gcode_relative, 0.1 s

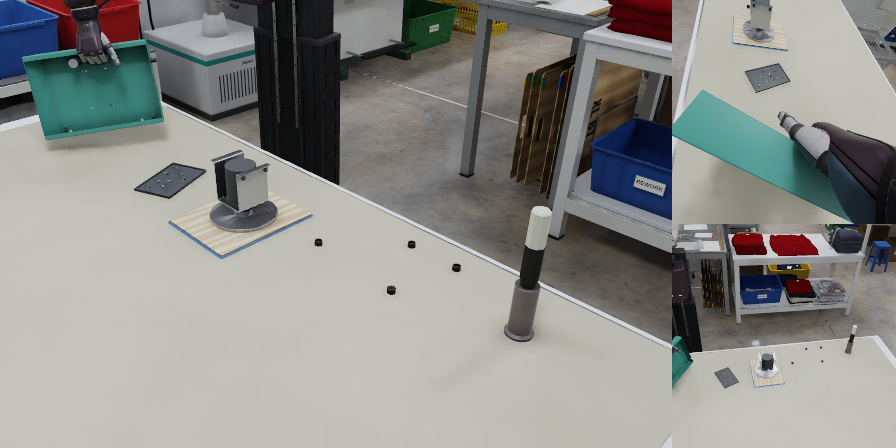R 510 -101 197, -47 -16 -87, 68 56 -47, 0, tips 54 81 67, 19 38 51, 4 39 49, -10 39 49, -24 39 49. Base. Camera 1495 1294 705, -70 -50 -51, -58 81 1

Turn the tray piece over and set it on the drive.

G91 G1 X-5.4 Y5.7 Z0.8 A-0.7 B0.5 C-1.9 S0.0
